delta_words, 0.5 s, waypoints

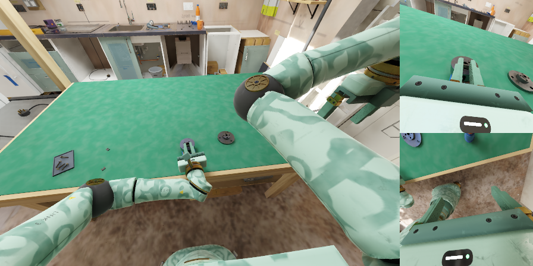R 376 247 270, 0 100 0, 99 0 11, 110. L -54 492 365, -24 15 96, 97 0 24, 15. Base. Camera 554, 0 74 67, 100 0 0

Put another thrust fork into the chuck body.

R away 1 tipaway 0 L left 1 down 3 away 3 tipaway 0 close 15 B500500500
